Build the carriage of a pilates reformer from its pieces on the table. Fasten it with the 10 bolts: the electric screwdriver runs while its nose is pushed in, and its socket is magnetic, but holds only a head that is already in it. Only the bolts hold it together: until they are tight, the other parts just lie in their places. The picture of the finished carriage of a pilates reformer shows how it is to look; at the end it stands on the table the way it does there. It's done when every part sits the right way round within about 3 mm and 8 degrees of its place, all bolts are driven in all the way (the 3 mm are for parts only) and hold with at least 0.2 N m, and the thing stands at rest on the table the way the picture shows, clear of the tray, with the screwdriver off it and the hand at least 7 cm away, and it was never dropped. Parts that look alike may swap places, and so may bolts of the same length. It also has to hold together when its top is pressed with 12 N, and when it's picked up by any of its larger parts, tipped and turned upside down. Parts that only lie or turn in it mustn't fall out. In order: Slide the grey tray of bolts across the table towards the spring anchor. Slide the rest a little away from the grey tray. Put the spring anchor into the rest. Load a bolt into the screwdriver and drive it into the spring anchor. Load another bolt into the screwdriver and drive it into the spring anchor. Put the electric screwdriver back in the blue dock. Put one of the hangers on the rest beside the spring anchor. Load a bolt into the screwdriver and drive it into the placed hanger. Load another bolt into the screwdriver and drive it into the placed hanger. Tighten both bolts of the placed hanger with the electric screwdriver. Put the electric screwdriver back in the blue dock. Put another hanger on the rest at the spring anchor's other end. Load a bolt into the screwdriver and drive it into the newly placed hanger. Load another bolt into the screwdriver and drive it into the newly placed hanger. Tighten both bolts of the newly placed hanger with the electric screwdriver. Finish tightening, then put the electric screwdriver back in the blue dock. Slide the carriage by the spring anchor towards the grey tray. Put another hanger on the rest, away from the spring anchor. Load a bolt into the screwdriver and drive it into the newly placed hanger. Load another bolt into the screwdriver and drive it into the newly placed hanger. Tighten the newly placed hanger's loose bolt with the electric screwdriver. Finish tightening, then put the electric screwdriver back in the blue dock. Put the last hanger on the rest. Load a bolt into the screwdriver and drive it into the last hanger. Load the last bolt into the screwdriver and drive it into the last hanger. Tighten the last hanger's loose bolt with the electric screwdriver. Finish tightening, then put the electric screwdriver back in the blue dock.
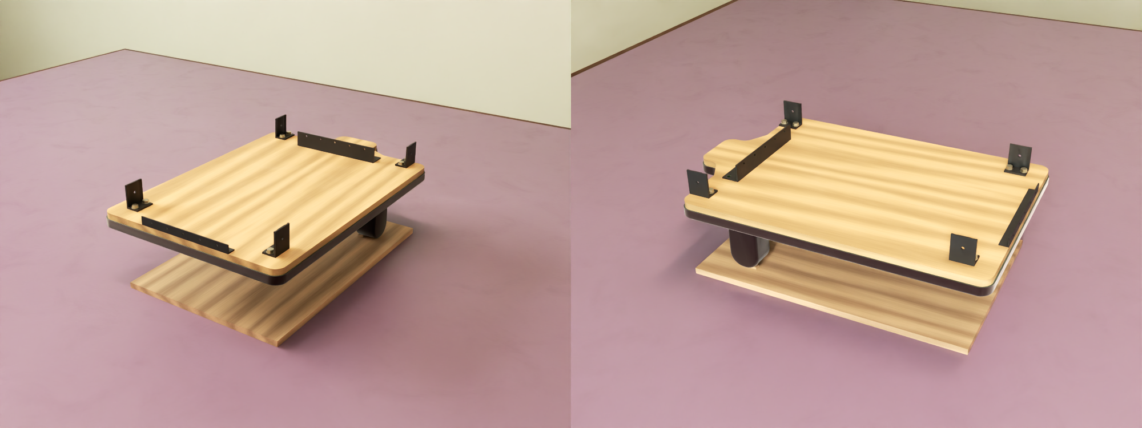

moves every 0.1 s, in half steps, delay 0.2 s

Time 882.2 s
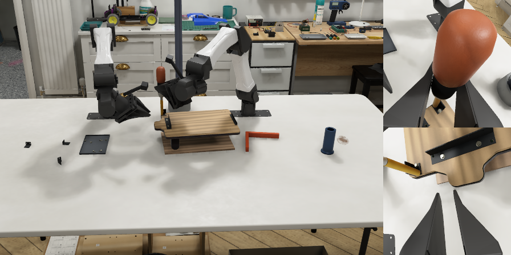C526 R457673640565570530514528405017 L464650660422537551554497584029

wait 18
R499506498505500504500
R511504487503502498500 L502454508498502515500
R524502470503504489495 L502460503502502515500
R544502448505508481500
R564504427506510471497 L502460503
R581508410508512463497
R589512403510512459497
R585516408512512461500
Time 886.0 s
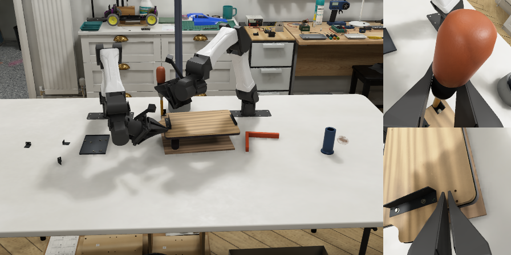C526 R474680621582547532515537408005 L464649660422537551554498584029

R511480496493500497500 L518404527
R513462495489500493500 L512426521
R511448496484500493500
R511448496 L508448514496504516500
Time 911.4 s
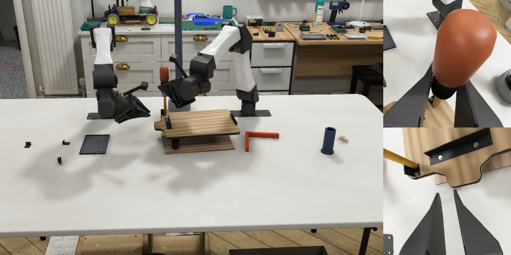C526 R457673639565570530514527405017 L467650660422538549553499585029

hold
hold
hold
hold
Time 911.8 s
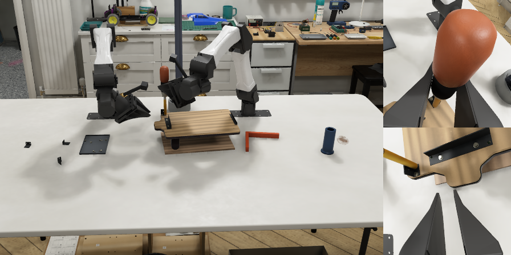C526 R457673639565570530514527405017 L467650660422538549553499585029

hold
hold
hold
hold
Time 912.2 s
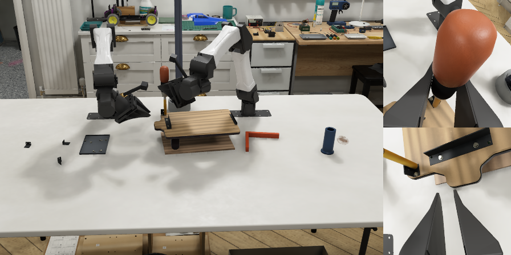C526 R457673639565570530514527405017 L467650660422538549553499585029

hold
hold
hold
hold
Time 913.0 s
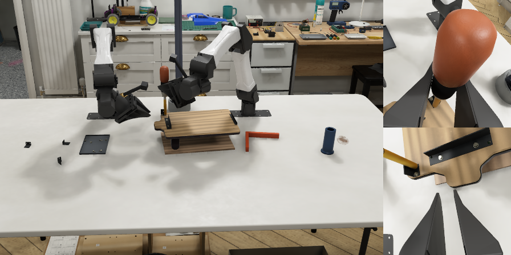C526 R457673639565570530515527405017 L467650660422538549553499585029

hold
hold
hold
hold
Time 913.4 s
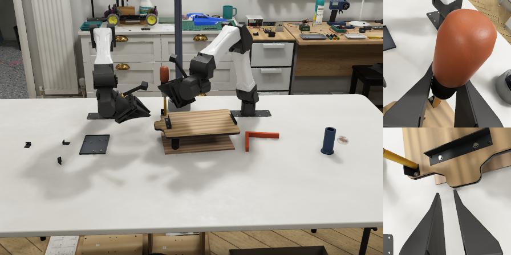C526 R457673639565570530515527405017 L467650660422538549553499585029

hold
hold
hold
hold
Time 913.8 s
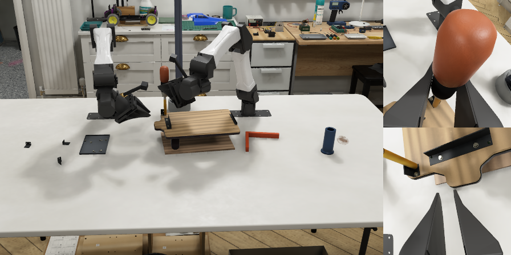C526 R457673639565570530515527405017 L467650660422538549553499585029

hold
hold
hold
hold
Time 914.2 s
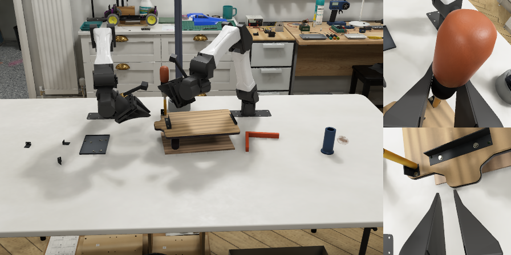C526 R457673639565570530515527405017 L467650660422538549553499585029

hold
hold
hold
hold
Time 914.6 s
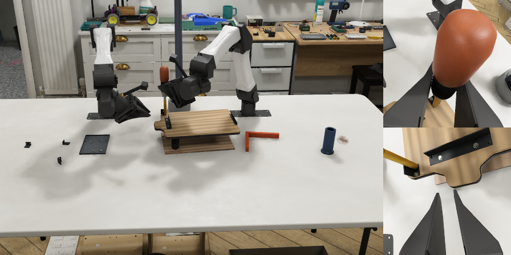C526 R457673639565570530515527405017 L467650660422538549553499585029

hold
hold
hold
hold
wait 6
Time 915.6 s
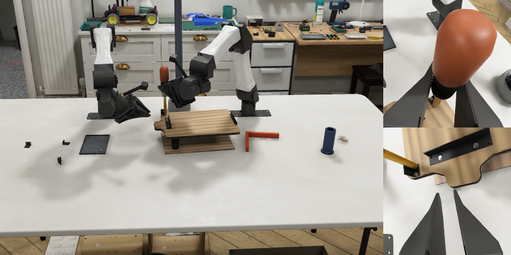C526 R457673639565570530515527405017 L467650660422538549553499585029

hold
hold
hold
hold
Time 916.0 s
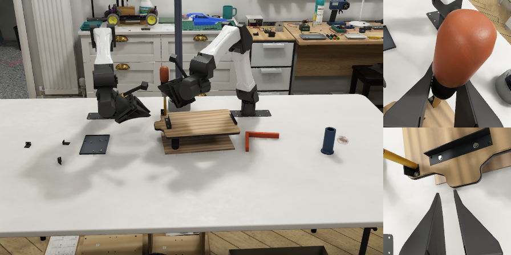C526 R457673639565570530515527405017 L467650660422538549553499585029

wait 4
L502452508
L501490502499500503500
L499540494502500487500
L499566491504498479500
L498582489504498475500
L498584489504498472500
hold
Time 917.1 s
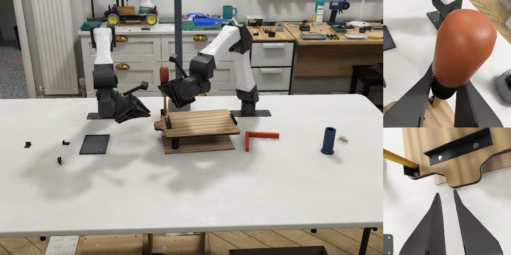C526 R457673639565570530515527405017 L467651660422538549553498585029

L501574490
L502568492502498476500
L501518497500500493500
L501456506495500512500
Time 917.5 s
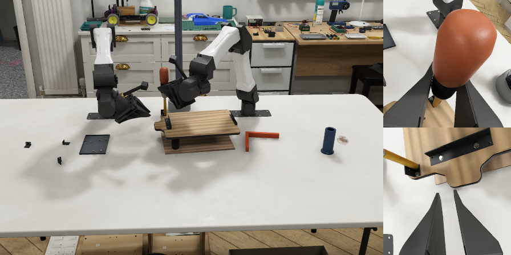C526 R457673639565570530515527405017 L467652660422539550553497585029

L503438510494502517500
L503438512494502517500
L503442512
L503444512493502516500
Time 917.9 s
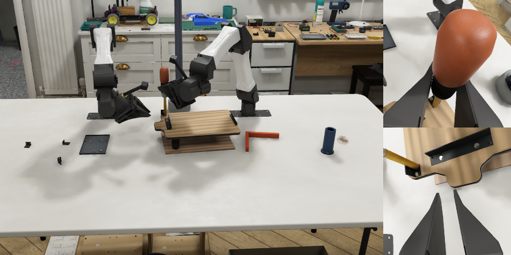C526 R457673639565570530515527405017 L467651660422537550553497585029

hold
hold
hold
hold
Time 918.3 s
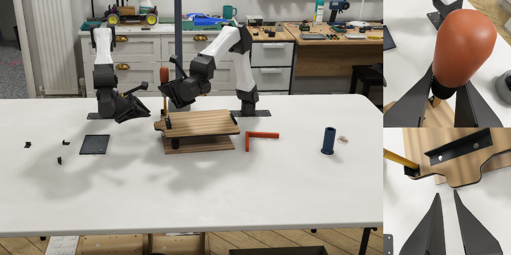C526 R457673639565570530515527405017 L467650660421537550553498585029

hold
hold
hold
hold
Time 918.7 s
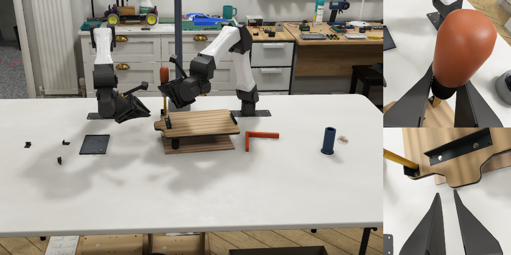C526 R457673639565570530515527405017 L467650660421537550553498585029

hold
hold
hold
hold
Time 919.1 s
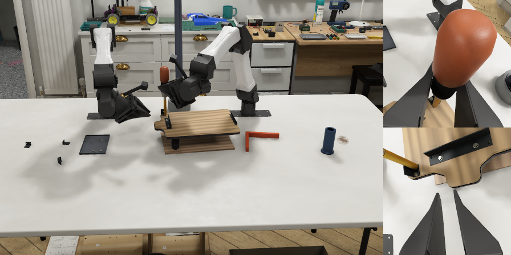C526 R457673639565570530515527405017 L467650660421537550553498585029

L502468508494502510500
L500518500499500494500
L499558494501500483500
L500580493502498476500
L502590492502498471500
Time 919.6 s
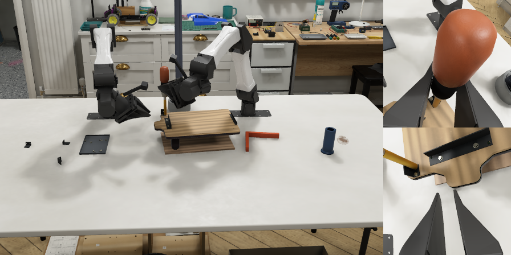C526 R457673639565570530515527405017 L467650660422537550553498585029

L502590492
L502560496499500479500
L503494505496500500500
L502450511493502516500
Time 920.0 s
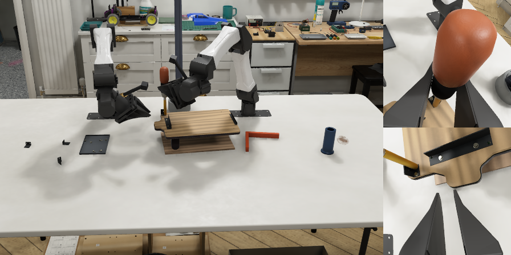C526 R457673639565570530515527405017 L467652660422538550553497585029

L503442512494502517500
L505444513493502516500
L505448513493502516500
hold
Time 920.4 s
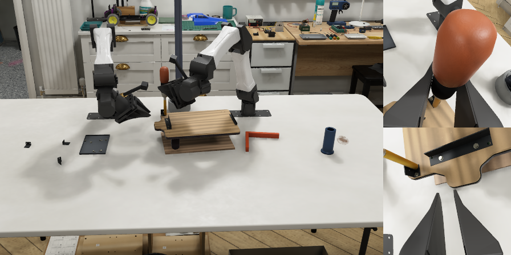C526 R457673639565570530515527405017 L467650660422537550553497585029

hold
hold
hold
hold
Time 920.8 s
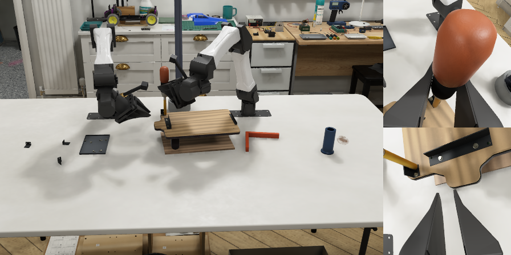C526 R457673639565570530515527405017 L467650660421537550553498585029

L504452511
hold
hold
hold
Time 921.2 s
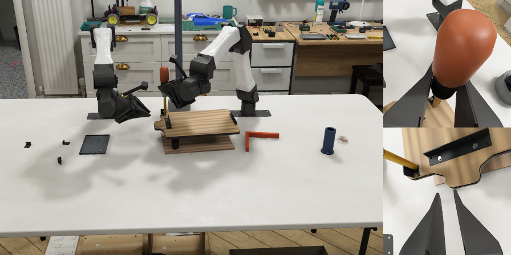C526 R457673639565570530515527405017 L467650660421537550553498585029

hold
hold
hold
hold
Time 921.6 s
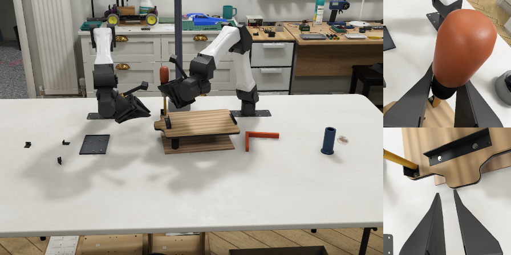C526 R457673639565570530515527405017 L467650660421537550553498585029

L505470509493502509500
L504518502499500494500
L504558495500500481500
L503578493501498474500
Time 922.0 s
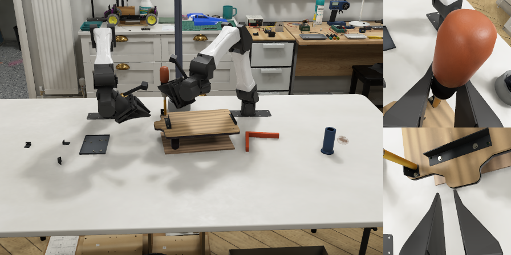C526 R457673639565570530515527405017 L467650660421537550553498585029

L505588492502498471500
L505588492
L504560495499500479500
L504492502496500500500
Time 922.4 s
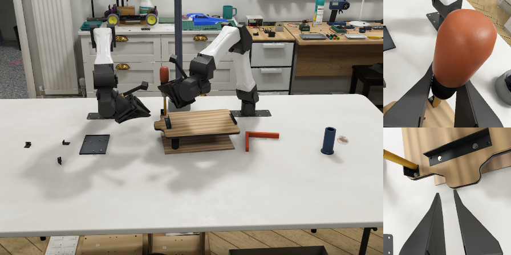C526 R457673639565570530515527405017 L467651660422537550553497585029

L505446509495502515500
L506438510493502516500
L504440511493502516500
hold
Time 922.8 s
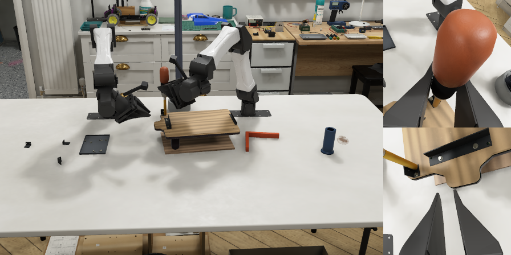C526 R457673639565570530515527405017 L467650660421537550553497585029

hold
hold
hold
hold
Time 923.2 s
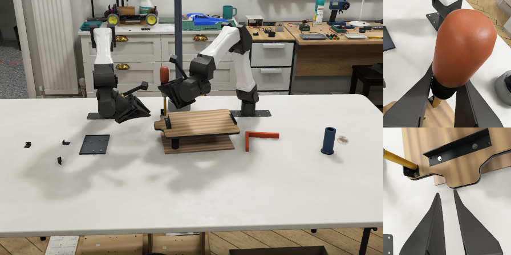C526 R457673639565570530515527405017 L467650660421536550553497585029

hold
hold
hold
hold
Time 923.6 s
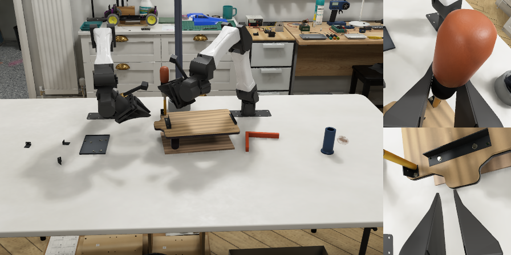C526 R457673639565570530515527405017 L467650660421536550553497585029

hold
hold
hold
hold
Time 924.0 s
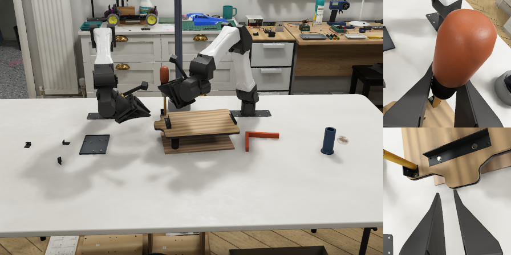C526 R457673639565570530515527405017 L467650660421536550553497585029

hold
L504472507492500507500
L500522500498500492500
L500560496499500479500
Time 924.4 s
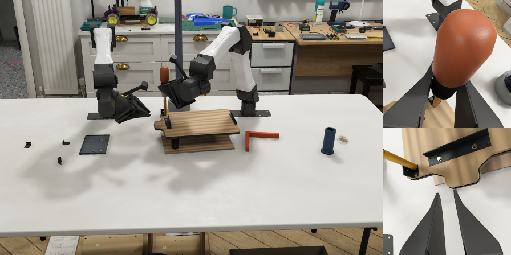C526 R457673639565570530515527405017 L467650660421536550553497585029

L501582495500498472500
L501590495500498469500
L501590495499498468500
L502556496499498479500
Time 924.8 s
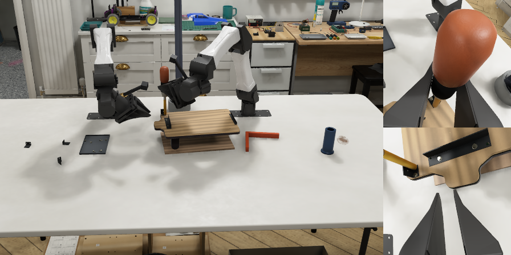C526 R457673639565570530515527405017 L467651660422537550553497585029

L502486503494500501500
L503446510492500514500
L504440511491500517500
L504444511
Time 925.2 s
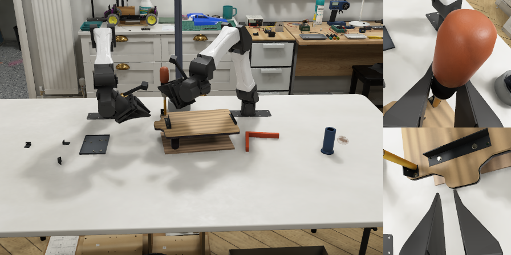C526 R457673639565570530515527405017 L467651660422537550553496585029

hold
hold
hold
hold
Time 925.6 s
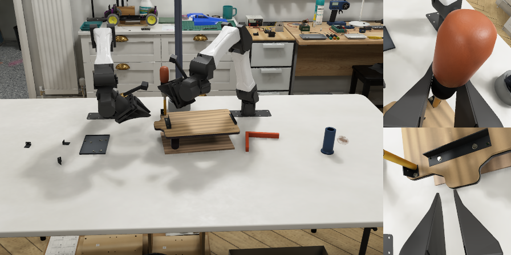C526 R457673639565570530515527405017 L467650660422537550553498585029

hold
hold
hold
hold
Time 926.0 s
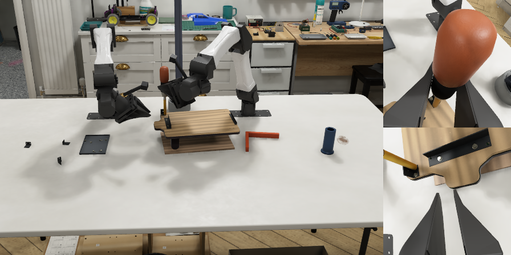C526 R457673639565570530515527405017 L467650660422537550553498585029

hold
hold
hold
hold
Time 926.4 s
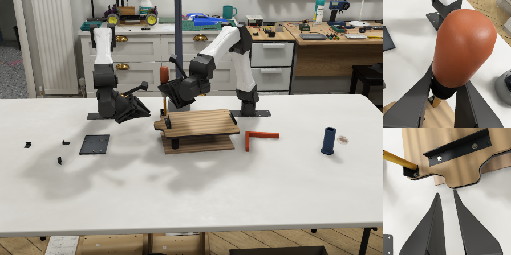C526 R457673639565570530515527405017 L467650660422537550553498585029

hold
hold
L504476507497500507500
L503528498499500491500
L503566493502498480500
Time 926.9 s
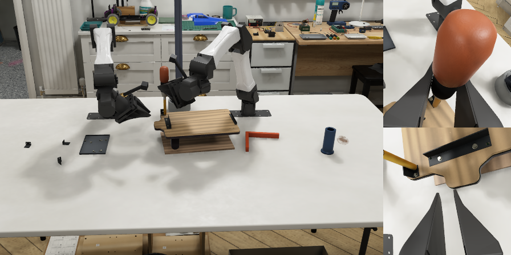C526 R457673639565570530515527405017 L467650660422537550553498585029

L503588493502498471500
L503596493502498468500
L503596493
L504552500500498481500
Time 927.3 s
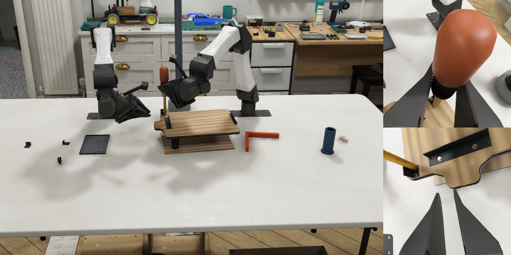C526 R457673639565570530515527405017 L467651660422538550553497585029

L507480508496500505500
L507444512495500515500
L507440512494502517500
L507444512493502516500
